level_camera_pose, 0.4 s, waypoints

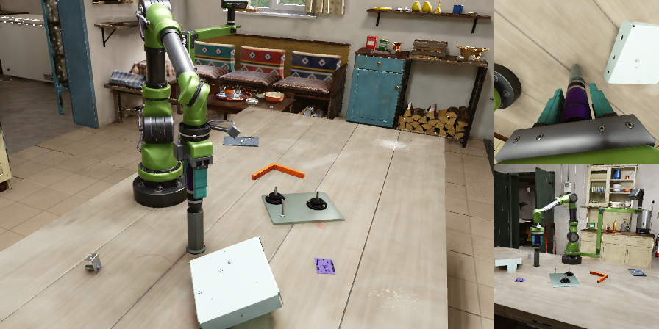R -103 428 817, 0 100 0, 45 0 -89, 48. Camera 1361, 2 41 91, 100 -4 0
R474607454500600500545500411048

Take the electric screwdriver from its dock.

R474607454500600500545500411008
